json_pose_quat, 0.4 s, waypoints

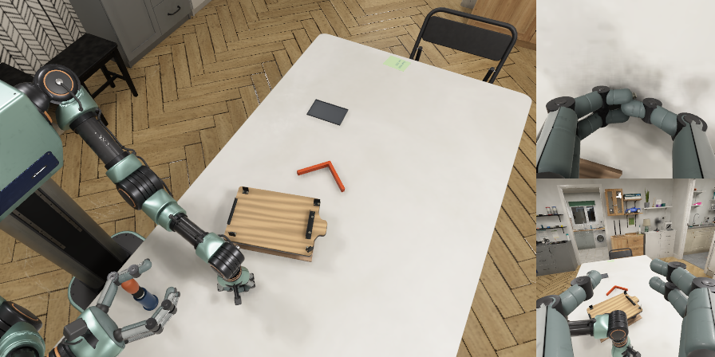R 633 -2 507, 20 98 -1, 98 -20 -2, 56, tips 0 -37 146, 12 36 147, -12 36 147. L 619 154 4, 0 1 -100, -73 -68 -1, 0, tips 0 4 128, 12 -2 129, -12 -3 129. Base. Camera 916 -43 1088, -33 45 -83, 85 53 -5
{"right": {"position": [0.633, -0.002, 0.507], "rotation": [0.450, -0.554, -0.446, -0.541], "gripper": 0.056, "thumb": [0.000, -0.037, 0.146], "index": [0.012, 0.036, 0.147], "middle": [-0.012, 0.036, 0.147]}, "left": {"position": [0.619, 0.154, 0.004], "rotation": [0.003, -0.917, 0.398, 0.000], "gripper": 0.000, "thumb": [0.000, 0.004, 0.128], "index": [0.012, -0.002, 0.129], "middle": [-0.012, -0.003, 0.129]}, "base": [0.000, 0.000, 0.000]}

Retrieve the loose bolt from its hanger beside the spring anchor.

{"right": {"rotation": [0.450, -0.553, -0.446, -0.541], "thumb": [0.000, -0.038, 0.146]}, "left": {"position": [0.618, 0.154, 0.001], "thumb": [0.000, 0.002, 0.126], "index": [0.012, -0.001, 0.128], "middle": [-0.012, -0.001, 0.128]}}
